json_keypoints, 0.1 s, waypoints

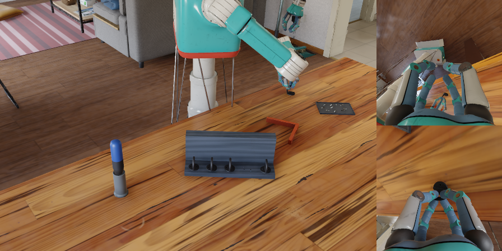R 393 -47 804, 30 7 -95, -81 54 -22, 9, tips 0 -11 123, 11 0 123, 0 12 123, -12 0 123. L 470 320 940, -30 -4 -95, 77 58 -27, 26, tips 0 19 123, 19 0 123, 0 -20 123, -19 0 123. Base. Camera -208 -1741 1702, 7 84 -54, 100 -8 0
{"right": {"points": [356.6, -54.5, 918.1, 404.8, -54.4, 807.2, 380.8, -38.6, 800.7], "thumb": [0.0, -11.2, 122.8], "index": [11.1, 0.0, 122.6], "middle": [0.0, 11.6, 123.0], "ring": [-11.9, 0.0, 122.9]}, "left": {"points": [505.7, 325.6, 1054.2, 487.1, 333.5, 933.7, 452.0, 306.9, 946.0], "thumb": [0.0, 19.5, 122.9], "index": [19.5, 0.0, 123.1], "middle": [0.0, -19.7, 123.3], "ring": [-19.5, 0.0, 123.1]}, "base": [0.0, 0.0, 0.000]}

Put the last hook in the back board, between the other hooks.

{"right": {"points": [357.8, -63.7, 957.0, 401.8, -60.0, 845.0, 385.5, -49.4, 840.6], "thumb": [0.0, -7.0, 121.0], "index": [6.3, -2.0, 120.4], "middle": [0.0, 6.6, 120.9], "ring": [-5.0, -2.0, 119.3]}, "left": {"points": [505.6, 325.3, 1054.1, 486.9, 333.2, 933.7, 452.1, 307.1, 945.9], "thumb": [0.0, 18.6, 123.0], "index": [18.7, 0.0, 123.1], "middle": [0.0, -19.8, 123.4], "ring": [-19.0, 0.0, 123.1]}}
